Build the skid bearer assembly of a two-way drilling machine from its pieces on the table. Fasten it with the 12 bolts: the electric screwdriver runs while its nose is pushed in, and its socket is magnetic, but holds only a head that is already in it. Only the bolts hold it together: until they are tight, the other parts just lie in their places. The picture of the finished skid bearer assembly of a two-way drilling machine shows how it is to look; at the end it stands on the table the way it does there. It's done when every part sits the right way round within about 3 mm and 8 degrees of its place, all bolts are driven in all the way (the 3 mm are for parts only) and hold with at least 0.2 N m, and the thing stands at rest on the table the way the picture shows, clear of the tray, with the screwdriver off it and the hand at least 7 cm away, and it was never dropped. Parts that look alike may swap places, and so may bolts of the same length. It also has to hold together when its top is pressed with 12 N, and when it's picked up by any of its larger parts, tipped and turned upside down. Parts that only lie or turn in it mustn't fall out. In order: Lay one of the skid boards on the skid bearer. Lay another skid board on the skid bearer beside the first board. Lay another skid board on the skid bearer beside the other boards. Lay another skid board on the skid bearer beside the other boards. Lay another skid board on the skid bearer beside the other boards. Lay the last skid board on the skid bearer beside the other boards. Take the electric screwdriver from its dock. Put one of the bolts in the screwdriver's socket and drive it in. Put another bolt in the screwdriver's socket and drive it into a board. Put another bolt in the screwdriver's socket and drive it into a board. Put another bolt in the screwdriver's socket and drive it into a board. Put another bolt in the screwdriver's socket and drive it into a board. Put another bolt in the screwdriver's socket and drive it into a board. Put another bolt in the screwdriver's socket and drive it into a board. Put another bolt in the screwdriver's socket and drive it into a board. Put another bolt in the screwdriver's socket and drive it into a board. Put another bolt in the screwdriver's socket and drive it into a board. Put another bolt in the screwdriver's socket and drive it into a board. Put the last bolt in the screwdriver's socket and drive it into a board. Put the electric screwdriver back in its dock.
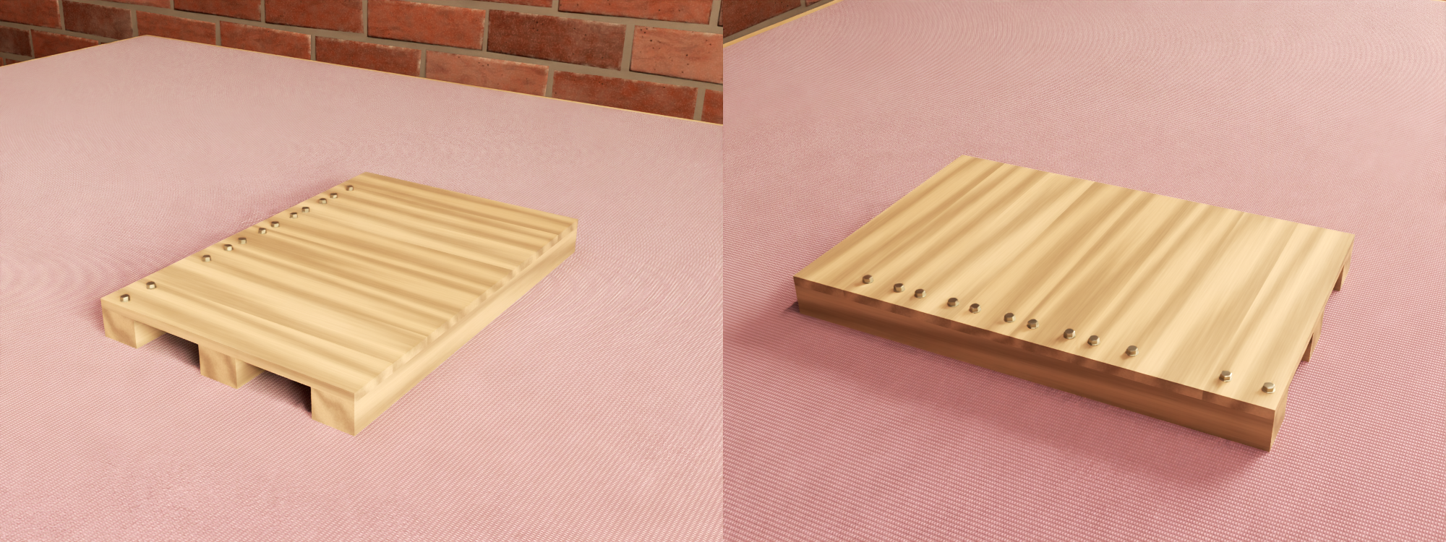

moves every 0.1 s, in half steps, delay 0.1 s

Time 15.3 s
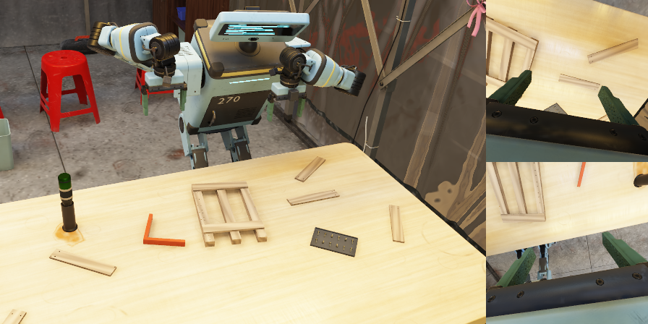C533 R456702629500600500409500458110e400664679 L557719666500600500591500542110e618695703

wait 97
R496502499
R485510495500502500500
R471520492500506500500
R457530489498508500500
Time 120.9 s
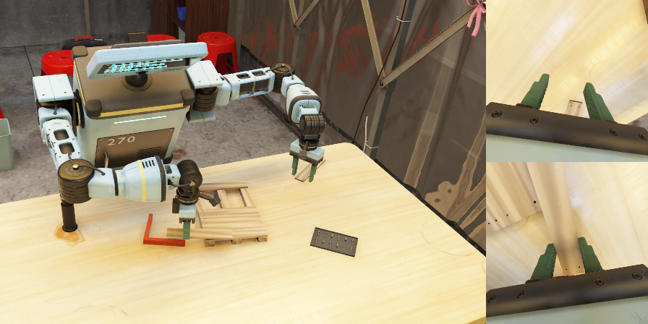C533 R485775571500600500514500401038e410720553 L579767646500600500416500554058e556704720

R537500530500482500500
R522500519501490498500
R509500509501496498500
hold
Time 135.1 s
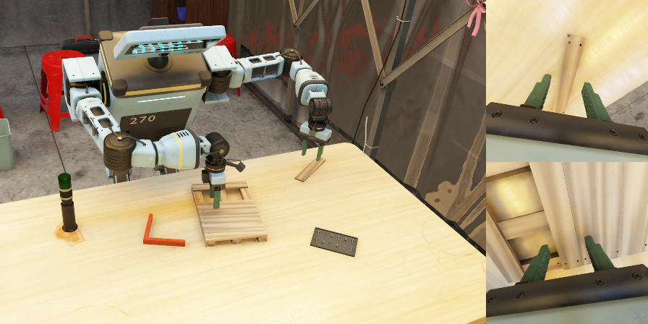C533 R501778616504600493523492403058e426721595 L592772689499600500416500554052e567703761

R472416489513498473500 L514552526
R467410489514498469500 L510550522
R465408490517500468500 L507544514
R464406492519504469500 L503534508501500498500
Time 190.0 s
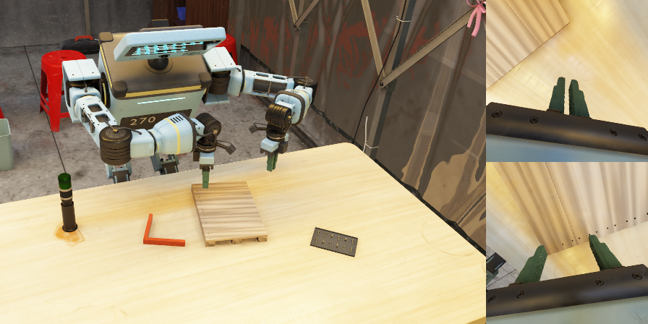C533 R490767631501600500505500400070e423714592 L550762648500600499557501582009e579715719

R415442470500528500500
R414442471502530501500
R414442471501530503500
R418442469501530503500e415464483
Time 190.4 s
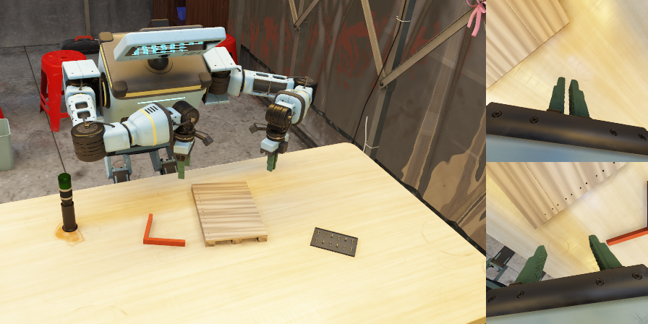C533 R471754625501600500483500401070e405707584 L550762648500600499557501582009e579715719

R418440467499530502500
R418444469499530502500
R417448470502528501500
R415456470502528501500
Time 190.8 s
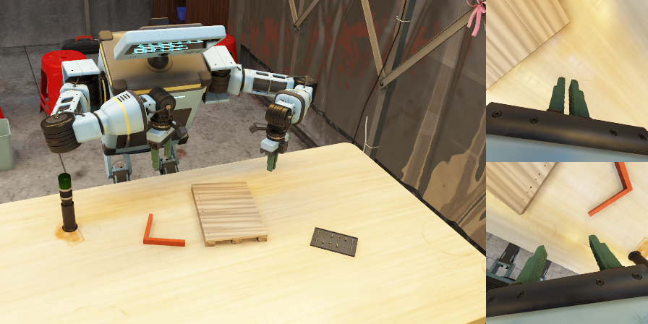C533 R451740617501600500459500409070e381699581 L550762648500600499557501582009e579714719

R409466469501530503500
R403478466501530503500
R402488464500530500500
R400492463500530500500
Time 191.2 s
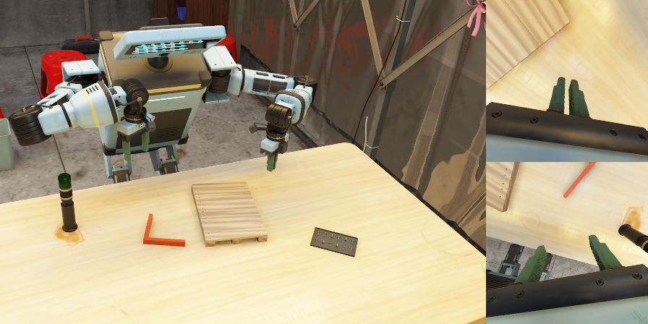C533 R434734611501600500442500418070e364698583 L550762648500600499557501582009e579714719

R398494464499528502500
R400494465501528503500
R400494465501530503500
R400494463499530502500
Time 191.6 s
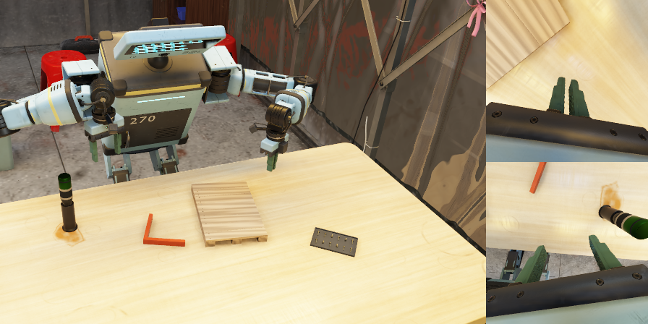C533 R409732602501600500424501435070e333701597 L550762648500600499557501582009e579714719

R402496464499528502500
R414498467500524500500
R427498473500522500500
R447498480499516502500
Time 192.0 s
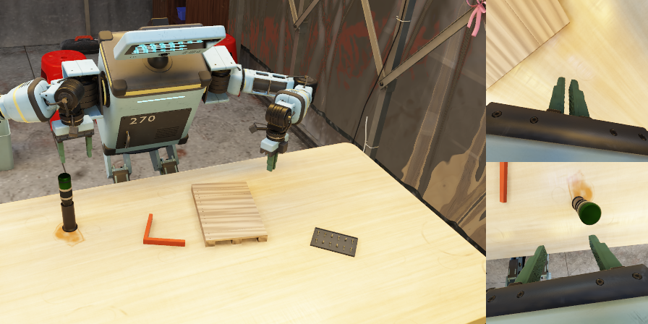C533 R391731595501600500413501450070e319703609 L550762648500600499557501582009e579714719

R468498488499510502500
R485500493
hold
hold
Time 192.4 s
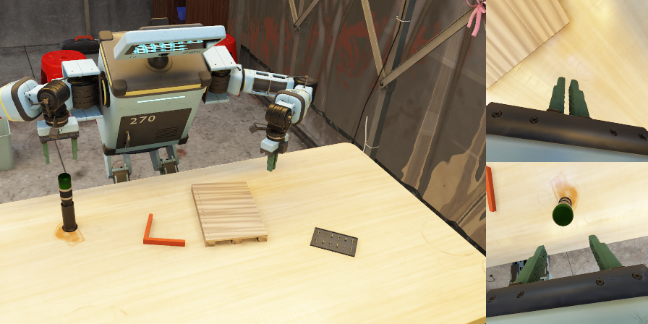C533 R383731592500600500409500458070e314704615 L550762648500600499557501582009e579714719

R500500500
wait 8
R503502495500500500490
R507506485
R512514475
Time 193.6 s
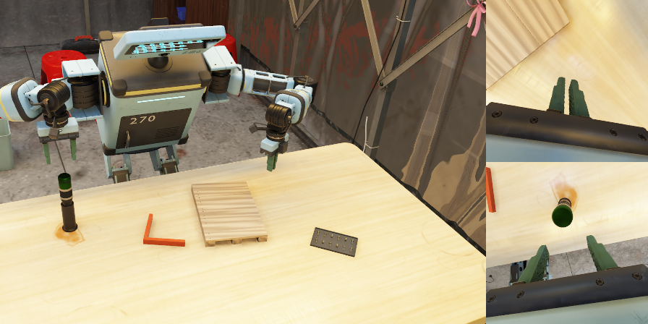C533 R383732591500600500409500458060e315704614 L550762648500600499557501582009e579714719

R517526464
R516544461
R513560473
R507570485
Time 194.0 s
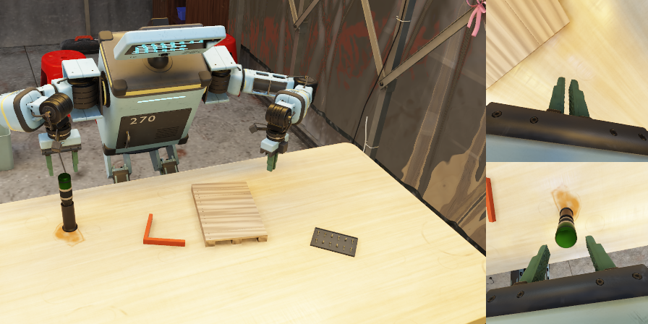C533 R386739584500600500409500458060e317705611 L550762648500600499557501582009e579714719

R503574495
R501568498
R500558500
R498542499
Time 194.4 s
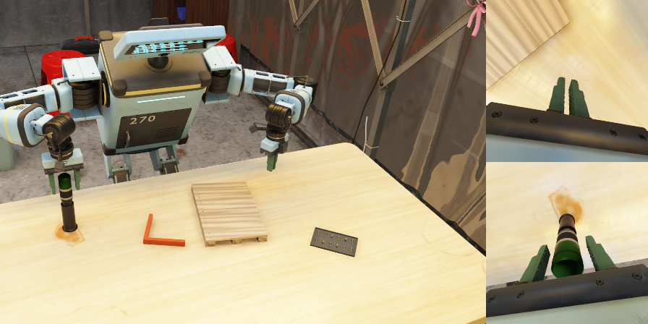C533 R387755583500600500409500458060e316709612 L550762648500600499557501582009e579714719

R497526501
R499512502
hold
hold
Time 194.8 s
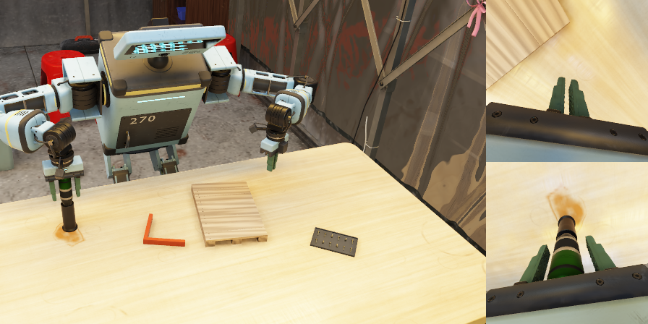C533 R386759583500600500409500458060e316710613 L550762648500600499557501582009e579714719

R500500500500500500460
R500500500500500500460
R500500500500500500460
R500500500500500500460
hold
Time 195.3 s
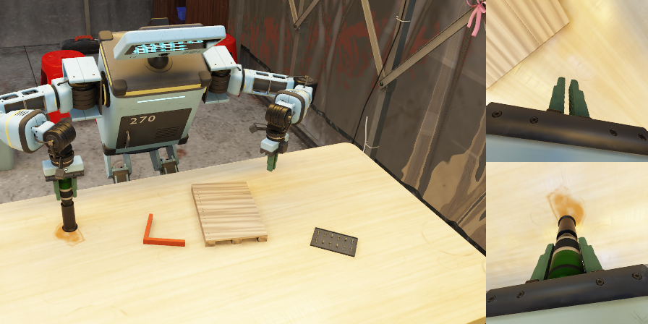C533 R387759583500600500409500458038e316710613 L550762648500600499557501582009e579714719

hold
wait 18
R499494497 L507500494500490500500
R499486497 L515502487500478500500
R500468500 L524504476500458500500
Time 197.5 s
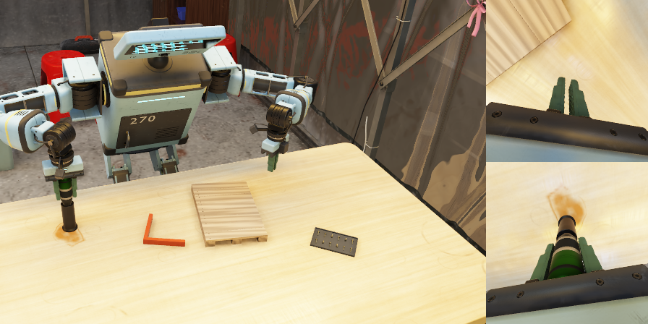C533 R386758583500600500409500458038e316709613 L551762646500600499550501586009e579714718

R502452501 L537506467500440500500
R502442501 L550508455500422500500
R500438500 L557508447500408500500
R500434500 L563510445500402500500e496504461
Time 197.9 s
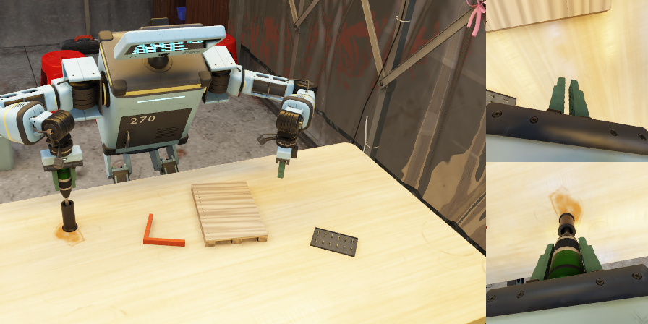C533 R386748583500600500409500458038e316708612 L560763638500600500506500600009e579716714

R500432500 L565512446500402500500
R504436500 L563512445499400497500
R513442500501500498500 L562512447499402497500
R531454499502500496500e526486472 L556510451498412499500e492502455
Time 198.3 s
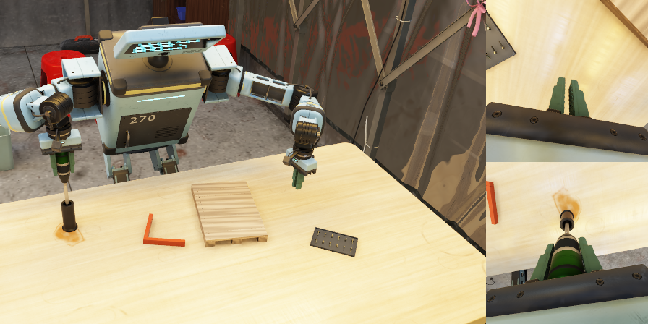C533 R387734583500600500409500458038e318705610 L573766626500600500436500577009e578718704

R549468498503500495500 L549508456500422500500
R574486497503500493500 L537504467501442498500
R595500495504500491500 L523502478499462497500
R604506495505500489500 L512502488498480499500
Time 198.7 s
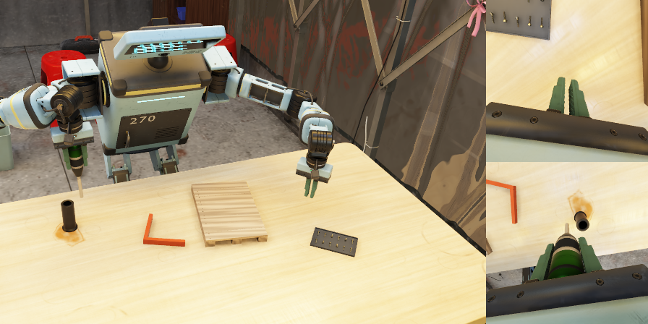C533 R400729582505600502409505458038e327703602 L583767618500600501406500535009e576718695

R603506492505500489500
R604506490505500489500e572498458
R604506490503500488500 Le502498501
R606508490503500488500e575502466
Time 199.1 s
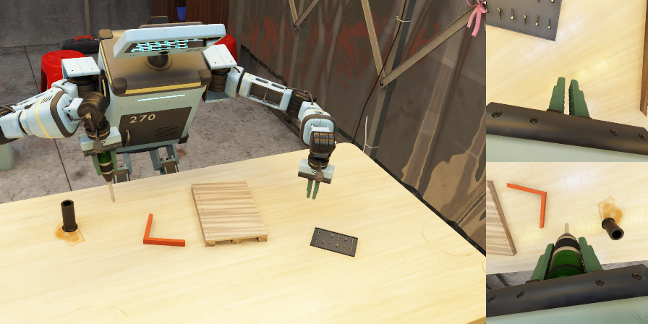C533 R426731580514599506410515458038e347704588 L584767617500600499404500529009e575717694

R604510490505502489500
R604500490503502488500
R603510492505500489500
R606506489503500488500
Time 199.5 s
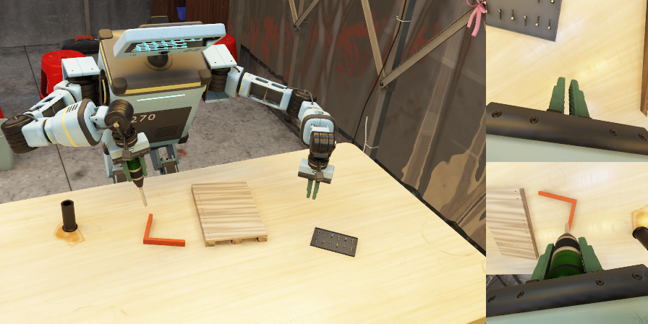C533 R445733579520598510411522459038e360705584 L584767617500600500404500530009e575717694

R606508489503500488500e578502488
R601506491503500488500
R598504492503500488500
R593500494503500488500
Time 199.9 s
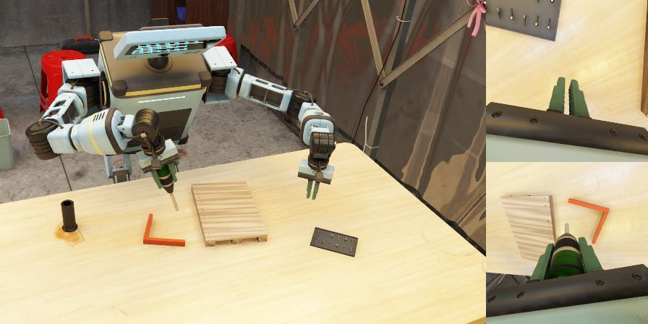C533 R468735577527595513413530460038e378706581 L584767617500600500404500530009e575719694

R579504495502500490500
R559502496502500492500
R539500496503500495500
R519498498
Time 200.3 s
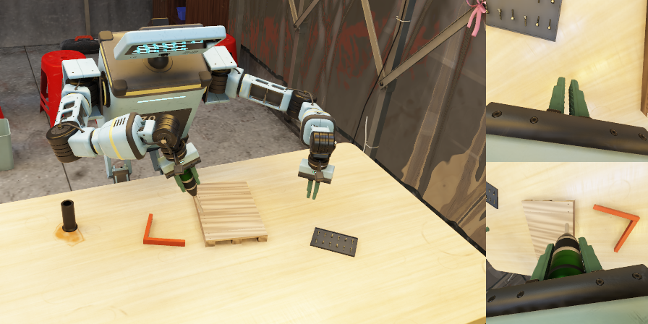C533 R484736576533593516415536461038e392707582 L584767617500600500404500530009e575718694

R505498498
hold
hold
hold
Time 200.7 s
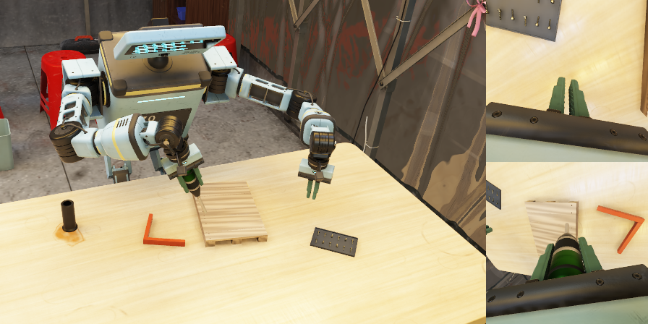C533 R485736576533593516416537461038e395707582 L584767617500600500404500530009e575718694

B506501500
B518504500
B533508500
B545511500
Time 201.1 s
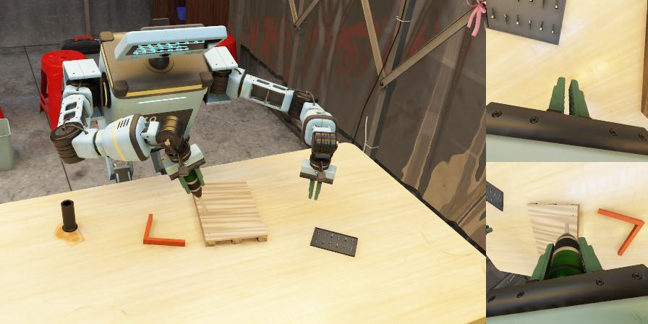C533 R488735573534593515416537461038e396707579 L586766614500600499404500530009e577718691

B551512501
B550511501
B542510500
B528507500
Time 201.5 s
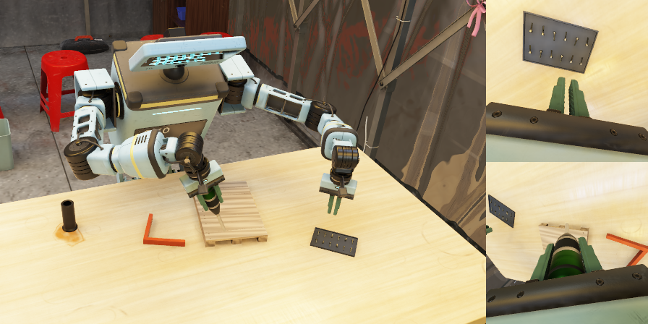C533 R502736554533593516416537461038e410707562 L601768596500600500404500529009e590718675

B512503500
hold
hold
hold
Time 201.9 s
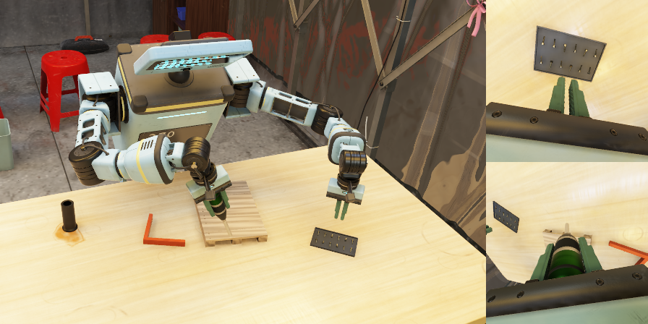C533 R505736551533593516416537461038e415707556 L603767592500600500404500530009e595718669

hold
hold
hold
hold
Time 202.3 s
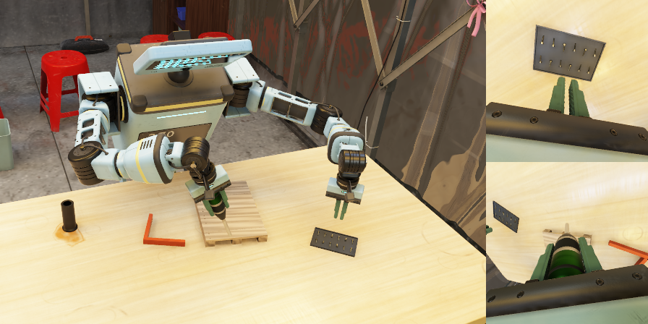C533 R505736551533593516416537461038e415707557 L604767592500600500404500529009e595718669

hold
hold
hold
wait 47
L501504498
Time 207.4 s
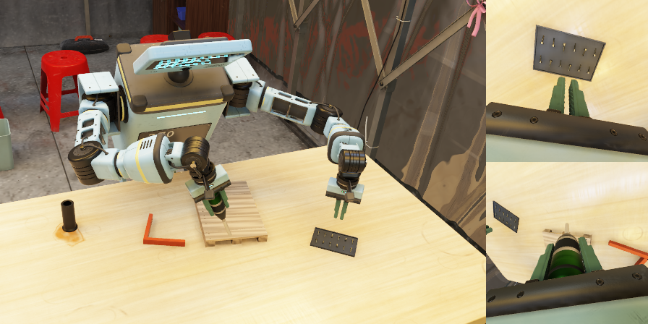C533 R505736551533593516416537461038e415707556 L604767592500600500404500529009e595718669

L502512492500498500500
L501522483500494500500
L503532475500492500500
L505538471500492500500
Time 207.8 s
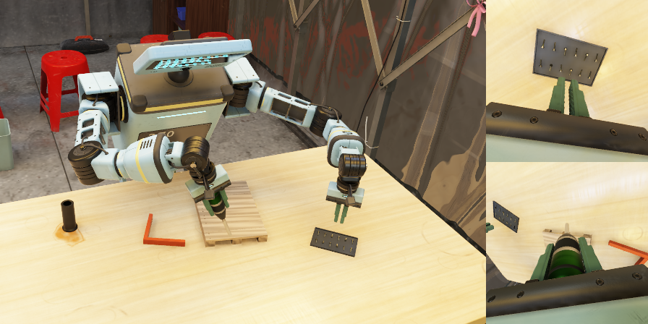C533 R505736551533593516416537461038e415707556 L604772589500600500403500526009e594720665

L505538469500492500500
L505530476500494500500
L501522483498496499500
L500512491
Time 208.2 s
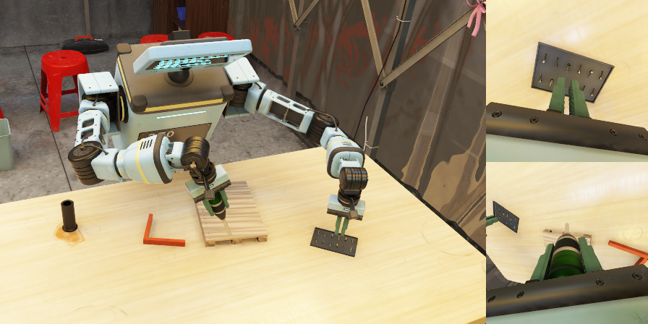C533 R505736550533593516416537461038e415707556 L605778583499600500402499522009e591723660

hold
hold
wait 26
L502504501
L502510501
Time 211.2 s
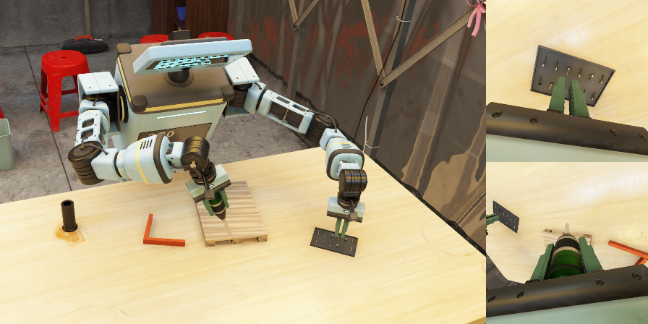C533 R505736551533593516416537461038e415707556 L605779583500600499402500521009e591723659

L500520500
L497528501
L497530501
L500528500
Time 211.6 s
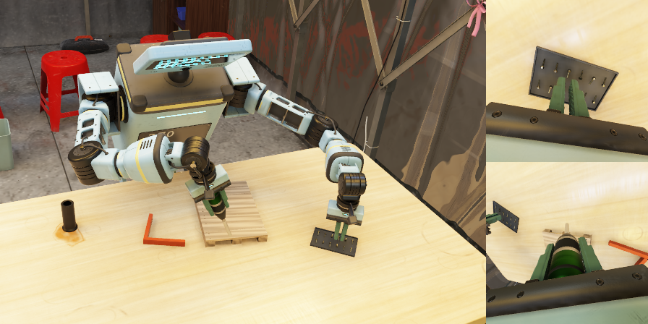C533 R505736551533593516416537461038e415707556 L605784583500600499402500521009e590726659

L502522501
L500518500
L500512500
L500506500
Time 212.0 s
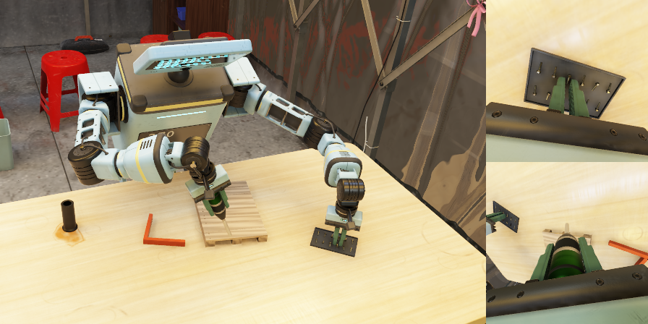C533 R505736551533593516416537461038e415707556 L605789583500600499402500521009e589728658

hold
L500504500500500500491
hold
hold
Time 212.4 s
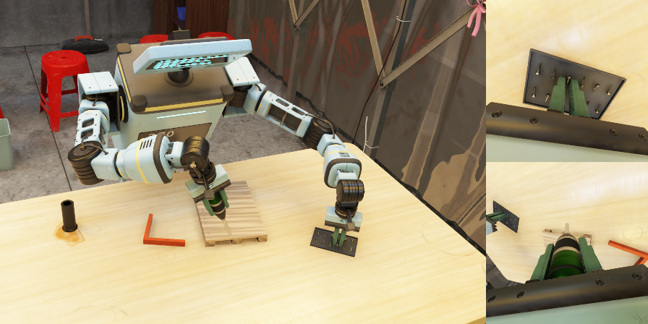C533 R505736551533593516416537461038e415707556 L605789583500600499402500521002e589728658

hold
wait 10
L500500500
L500494500
L494482499500502500500
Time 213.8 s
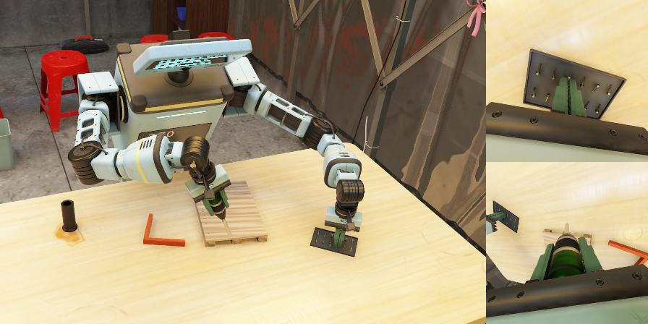C533 R505736551533593516416537461038e415707556 L605789583500600500402500521002e589727658

L482472496500508500500
L465470490502518501500e503482495
L445472486502528501500
L426478479499538502500
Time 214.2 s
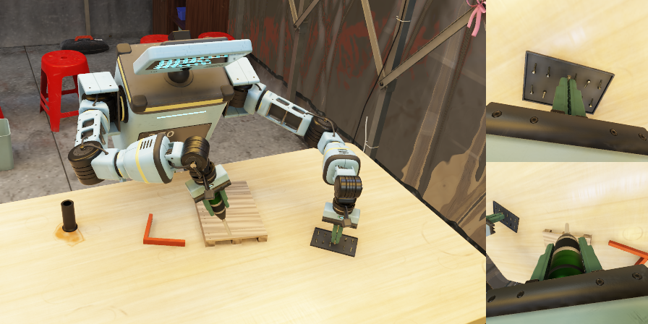C533 R505736551533593516416537461038e415708556 L601784582500600500404500528002e590725658

L412486477495544506500
L402494474489548515500
L397496470482548525500
L393496468476548533500e495518502
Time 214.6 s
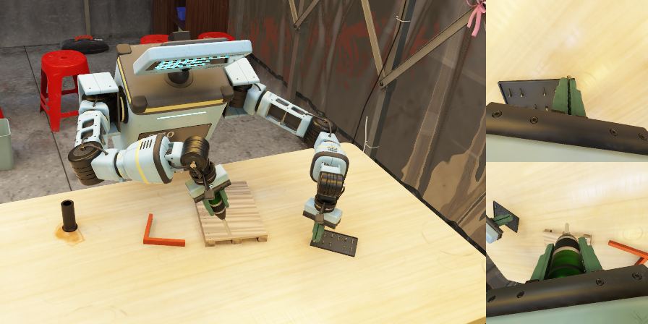C533 R505736551533593516416537461038e415708556 L582780577494600496418497557002e589726656

L393494468468548540500
L393492468465544543500
L393492468462536544500
L392488467463526547500
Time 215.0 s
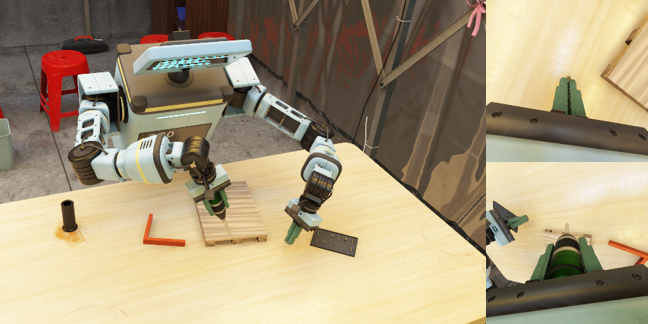C533 R505736551533593516416537461038e415708556 L559779570464592482444494583002e587732656

L396486467467514548500
R504498502 L402488468472508546500e476548500
R509502504 L415490474477502540500
R519506507 L434490481483500532500
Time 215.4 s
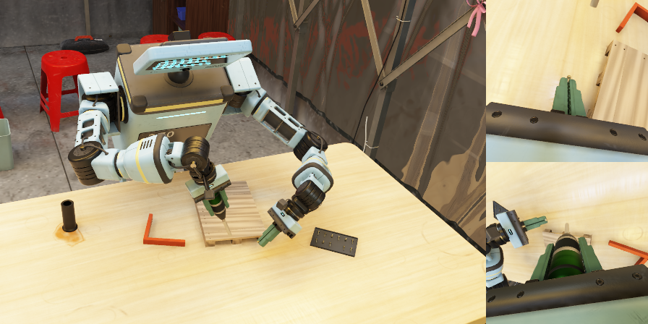C533 R506736551533593516416537461038e415708556 L536776563433567469458499591002e583743656

R528510511 L455492488489500524500
R530512512 L475494493493500515500
R526514510
R516512508499500497500 L498500499
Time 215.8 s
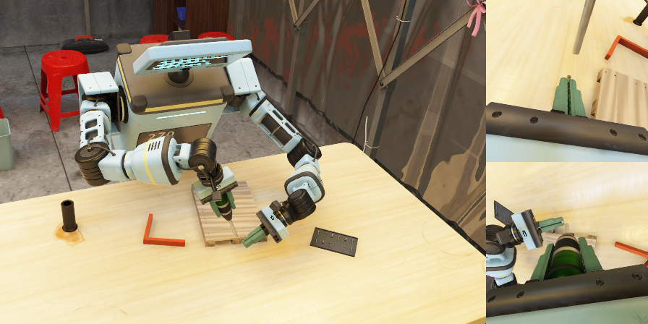C533 R511738553533593516416537461038e420708557 L526775560422551463458500591002e579749656

R506510505
R501506503
hold
hold
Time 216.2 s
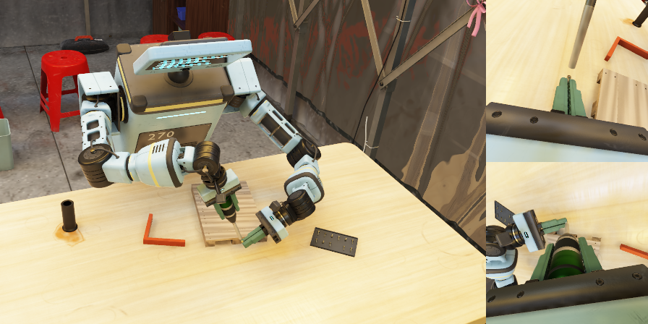C533 R513741554534593515416538461038e421710558 L525775559422550463458500591002e578750656

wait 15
R500500500
R504506502
R505510503
R505510503
